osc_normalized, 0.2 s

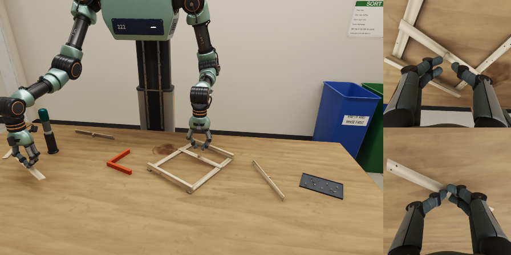R 520 -356 61, 0 0 -100, 3 100 0, 0, tips 0 -9 145, 12 7 146, -12 9 146. L 304 299 69, -1 1 -100, 0 -100 -1, 16, tips 0 17 146, 12 -16 146, -12 -16 146. Base. Camera 1242 376 605, -90 -11 -43, -12 99 1

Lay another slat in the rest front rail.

[0.001, -0.004, -0.002, 0.000, 0.000, 0.000, 1.00, 0.000, 0.000, 0.000, 0.000, 0.000, 0.000, 0.000, 0.000, 0.000, 0.001, -0.005, 0.002, 0.000, 0.000, 0.000, 0.74, 0.000, 0.000, 0.000, 0.000, 0.000, 0.000, 0.000, 0.000, 0.000, -0.001, 0.011, 0.000]
